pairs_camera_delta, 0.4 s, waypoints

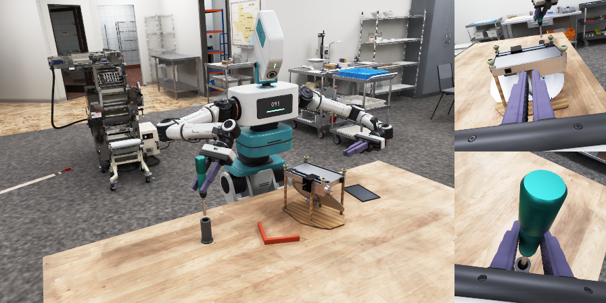R -99 128 1250, -44 82 -35, -79 -17 59, 31. L 520 7 1529, -83 37 -42, -53 -26 81, 7. Base. Camera 768, -5 -94 -34

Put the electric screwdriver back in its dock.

R: position x=+3 y=+48 z=+16 rotation rx=-0.1 ry=-0.5 rz=-0.2 grip=-31 | L: position x=+0 y=+0 z=+0 rotation rx=-0.1 ry=+0.0 rz=+0.1 grip=+1 | base forward=+0 left=+0 turn_left=+0.0
